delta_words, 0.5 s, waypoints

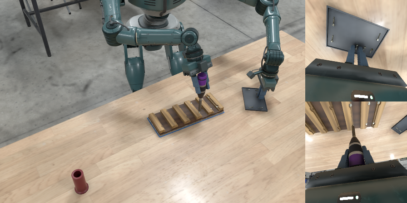R 201 787 884, 28 88 -39, 82 0 58, 36. L 499 931 1000, 0 100 -1, 2 1 100, 10. Base. Camera 949, 0 70 72, 100 -1 0

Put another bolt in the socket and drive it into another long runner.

R right 0 tipaway 1 close 36 L right 1 down 3 tipaway 0 B500500500
